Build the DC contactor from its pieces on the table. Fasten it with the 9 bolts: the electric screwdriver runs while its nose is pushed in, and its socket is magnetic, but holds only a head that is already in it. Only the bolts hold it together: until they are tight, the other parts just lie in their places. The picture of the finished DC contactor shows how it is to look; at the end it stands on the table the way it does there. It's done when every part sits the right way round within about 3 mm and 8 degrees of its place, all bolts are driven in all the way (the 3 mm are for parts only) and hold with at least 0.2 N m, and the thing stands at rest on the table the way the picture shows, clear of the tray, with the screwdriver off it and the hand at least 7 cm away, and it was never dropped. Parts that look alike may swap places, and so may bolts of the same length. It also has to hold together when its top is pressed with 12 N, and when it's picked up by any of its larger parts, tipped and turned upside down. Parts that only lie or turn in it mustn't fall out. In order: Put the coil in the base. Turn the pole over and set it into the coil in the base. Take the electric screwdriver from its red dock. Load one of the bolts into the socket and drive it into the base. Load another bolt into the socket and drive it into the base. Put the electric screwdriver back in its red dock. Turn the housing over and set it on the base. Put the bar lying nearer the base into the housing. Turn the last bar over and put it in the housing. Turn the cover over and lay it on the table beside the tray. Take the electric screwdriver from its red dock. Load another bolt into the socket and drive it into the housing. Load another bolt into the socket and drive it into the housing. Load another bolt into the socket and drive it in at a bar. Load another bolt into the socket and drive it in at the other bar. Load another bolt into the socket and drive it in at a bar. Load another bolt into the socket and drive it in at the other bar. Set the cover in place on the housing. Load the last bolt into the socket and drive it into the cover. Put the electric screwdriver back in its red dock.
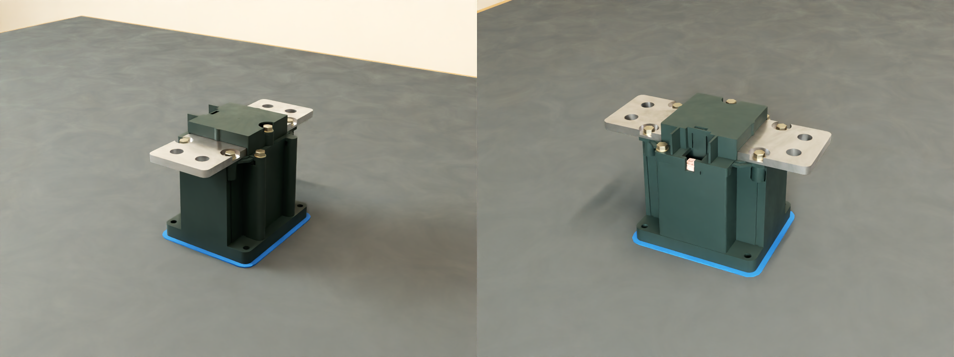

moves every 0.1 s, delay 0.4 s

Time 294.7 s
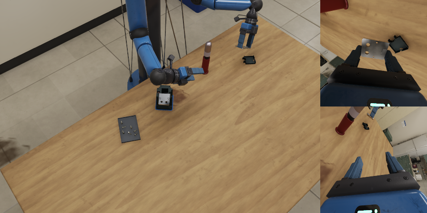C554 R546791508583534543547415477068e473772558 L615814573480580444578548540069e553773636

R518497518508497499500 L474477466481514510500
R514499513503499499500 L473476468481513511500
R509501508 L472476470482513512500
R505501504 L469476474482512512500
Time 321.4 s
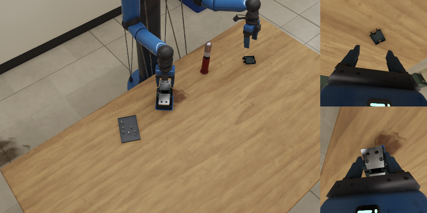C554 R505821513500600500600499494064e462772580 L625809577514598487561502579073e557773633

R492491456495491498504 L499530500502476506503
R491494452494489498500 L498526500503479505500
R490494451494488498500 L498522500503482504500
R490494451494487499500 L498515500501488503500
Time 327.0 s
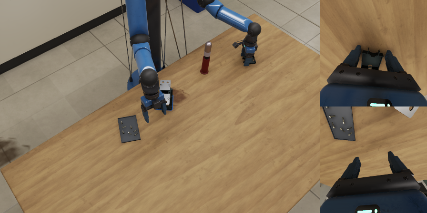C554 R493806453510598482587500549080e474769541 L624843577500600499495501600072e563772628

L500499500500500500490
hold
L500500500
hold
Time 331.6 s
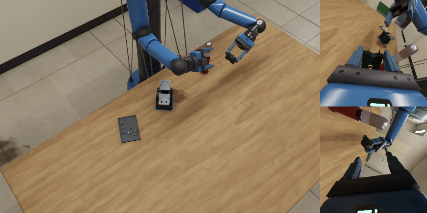C554 R563785528573534559491419558073e476772559 L592802544433528432426468560058e566772628

L489485489503504524500
L489486489503504523500
L488486489503505523500
L487486488503505520500
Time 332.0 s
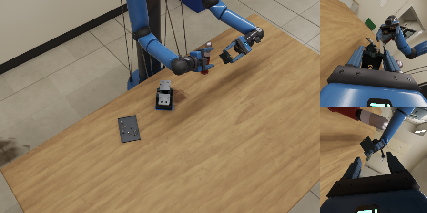C554 R563785528573534559491419558073e475772559 L586795538426502433445441560058e569771624

L487487487503504516500
L486489487502502510500
L485490488501501504500
L488492491500500501500
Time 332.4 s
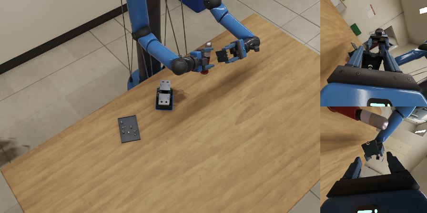C554 R563785528573534559491419558073e475772559 L581789533425477438475424559058e571769619

L493495495
L497498498
hold
hold
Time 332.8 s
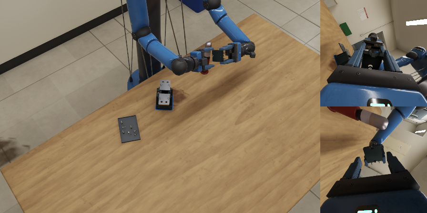C554 R563785528573534559491419558073e475772559 L574783527427466440490419557058e570769617

hold
hold
hold
hold
hold
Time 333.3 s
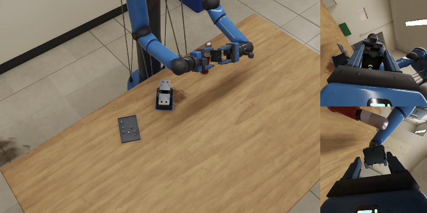C554 R563785528573534559491419558073e475772559 L572782526427466440490419558058e568770617

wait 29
R502501502
R505502504499500500500
R507504506
R508504507499500499500
R506503506
R504501504
R502500502
R501500501
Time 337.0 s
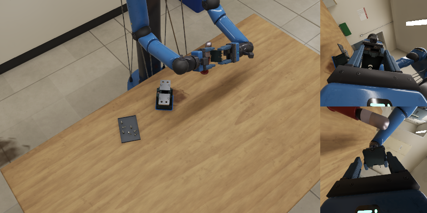C554 R565786530573534559491419558073e476772560 L572782526427466440490419558058e568770617

R500500501500500500460
R500500500500500500460
R500500500500500500460
hold
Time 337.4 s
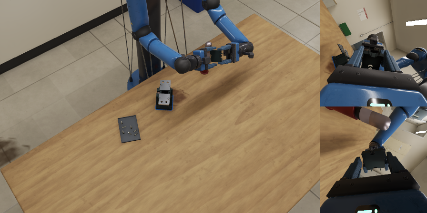C554 R567787531573534559490420559073e475772560 L572782526427466440490419558058e568770617

R500500500500500500460
R500500500500500500490
R500500500500500500490
R500500500500500500490
hold
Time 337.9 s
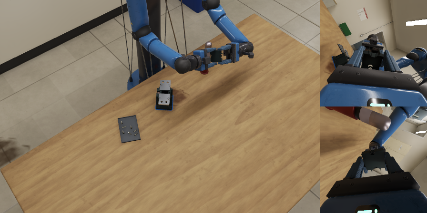C554 R567787532573534559490420559060e475772560 L572782526427466440490419558058e568770617

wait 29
L500499500500500501515
L500499500500500501510
hold
hold
hold
hold
hold
L502501502
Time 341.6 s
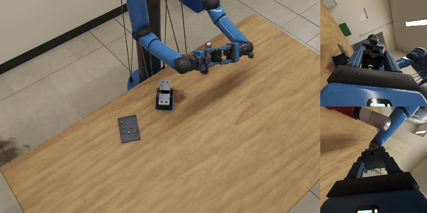C554 R567787531573534559490420559059e476772560 L572782526428466440490419558065e568770617

L505503504
L510505509
R500499500 L515507512500500499505
R498499499 L516509513498499495500
R495499497500501501500 L515509513496498490503
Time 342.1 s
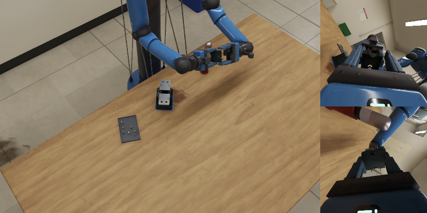C554 R567787532573534559490420559059e476772560 L573782526428466440491419558068e569770617

R489500491499504502500 L513508513494496482500
R481503485497507503500 L512506512491495476500
R473508479496512505500 L510507512490495473500
R468511474495516506500 L510507512490495470500
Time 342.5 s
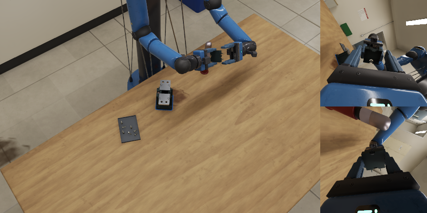C554 R567787531573534559490420559059e475772560 L579785531427467440488420559068e571769617

R464513471495518508500 L510507512490496469500
R461514469495519509500 L511507512491497470503
R461515469496520509500 L512508512492498470500
R461515469497520510500 L512508512492500469504
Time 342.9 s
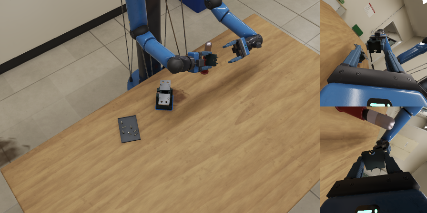C554 R559789525578540549501422562059e472773564 L584789536423485437458437566071e572770621

R460514469497519510500 L513507512493501468500
R460513469497518510500 L513508512494502469500
R459514470498518510500 L514508513494504469500
R458515471498518510500 L514508514495505469503
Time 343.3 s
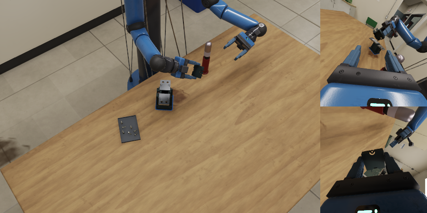C554 R541794511582552522529428563059e467773573 L589792542426513434433474569074e568771626

R458514470498517510500 L515507514497506469500
R458513470499516510500 L515507514498507469500
R457514470500515511500 L515508515500509469500
R458515470500515511500 L516508515501511469500
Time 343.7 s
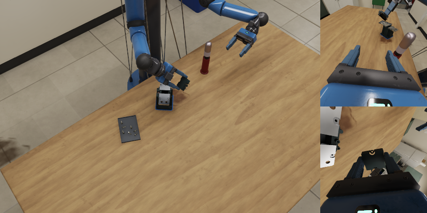C554 R523801498576564498555436553059e468772578 L595796548437540433433516572075e564772629

R458514471500514510500 L517508516503513470500
R457512472500513510500 L518507516504514472504
R456512472501513511500 L517506517506515473500
R456513472501512511500 L517506518507516473500
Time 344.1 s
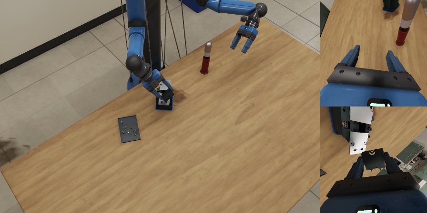C554 R504807485563575480575447538059e469773576 L602799554455564437457546578078e561773632

R457513473502511510500 L517506518509517475500
R456513473502511510500 L518505519511518476504
R456514472503510510500 L518505519513520477500
R457514471504509510500 L518505519514520480500
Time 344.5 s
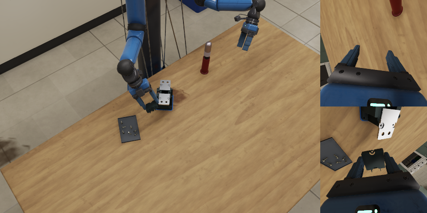C554 R485812473546583469589459521059e469773570 L610803562476583449497552585078e558773633

R457514471504509510500 L517504518514519483500
R457514473505508510500 L514503515513517485500
R456513475507507509500 L510502511510512490503
R456512476508507509500 L506502506506507494500
